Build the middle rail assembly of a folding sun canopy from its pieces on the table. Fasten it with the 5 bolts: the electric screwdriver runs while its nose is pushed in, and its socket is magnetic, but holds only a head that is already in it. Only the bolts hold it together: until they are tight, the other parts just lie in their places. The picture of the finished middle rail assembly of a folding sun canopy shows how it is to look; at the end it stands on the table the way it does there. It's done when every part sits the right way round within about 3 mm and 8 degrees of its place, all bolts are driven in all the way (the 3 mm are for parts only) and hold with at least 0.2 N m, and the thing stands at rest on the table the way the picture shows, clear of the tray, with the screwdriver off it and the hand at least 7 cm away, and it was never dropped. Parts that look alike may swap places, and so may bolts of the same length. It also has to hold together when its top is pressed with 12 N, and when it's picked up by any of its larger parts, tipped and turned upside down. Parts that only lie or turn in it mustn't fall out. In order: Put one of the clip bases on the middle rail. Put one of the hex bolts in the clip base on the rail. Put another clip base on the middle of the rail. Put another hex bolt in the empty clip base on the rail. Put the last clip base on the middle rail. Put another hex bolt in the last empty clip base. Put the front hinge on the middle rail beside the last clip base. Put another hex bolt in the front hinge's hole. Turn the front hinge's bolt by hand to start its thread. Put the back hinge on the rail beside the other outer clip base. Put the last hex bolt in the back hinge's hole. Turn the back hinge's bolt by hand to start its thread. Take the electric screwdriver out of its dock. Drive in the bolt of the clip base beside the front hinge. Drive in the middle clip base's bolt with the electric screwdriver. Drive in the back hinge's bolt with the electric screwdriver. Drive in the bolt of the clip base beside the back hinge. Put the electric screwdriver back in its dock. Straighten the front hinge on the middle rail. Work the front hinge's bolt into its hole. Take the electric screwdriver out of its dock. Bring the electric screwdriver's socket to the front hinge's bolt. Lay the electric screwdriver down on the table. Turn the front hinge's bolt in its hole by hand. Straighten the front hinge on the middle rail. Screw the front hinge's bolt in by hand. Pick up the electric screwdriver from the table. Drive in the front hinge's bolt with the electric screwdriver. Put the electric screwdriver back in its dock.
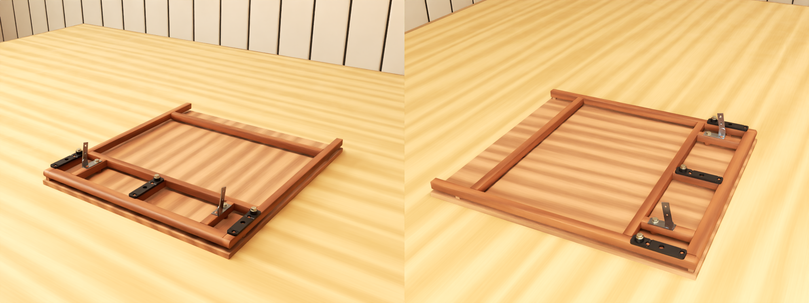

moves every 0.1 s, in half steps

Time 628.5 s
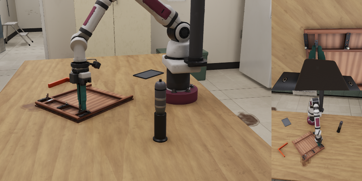C519 R449617536499600492432505573006

hold
hold
hold
hold
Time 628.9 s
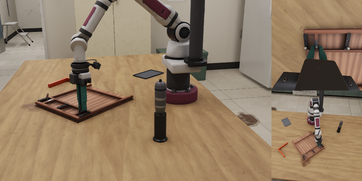C519 R449617536499600492432505573013

R500498500
R502496498500498500500
R502496498500488500500
R500498500499456504500
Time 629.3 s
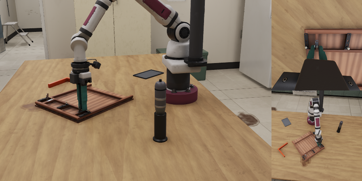C519 R449617535499600492430505571013

R498500502501428506500
R498500502500414508500
R498500502500412508500
R496500501500412508500
